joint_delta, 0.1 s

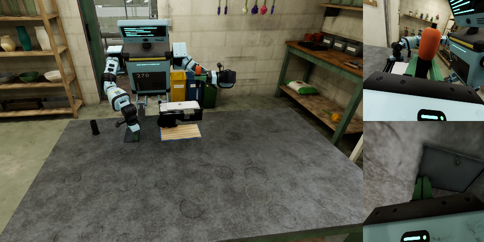R joints 113 6 -106 42 -76 74 97, 653 -93 776, -4 8 -100, -89 -45 0, 2. L joints 82 46 -16 74 -37 99 -61, 520 305 1117, -16 -99 0, -99 16 -1, 29. Torso joints 374. Base. Camera 1752 76 1593, -84 9 -54, 11 99 0

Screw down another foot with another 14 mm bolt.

R500499500499500500499498 L501499498499499500502472 B500500500
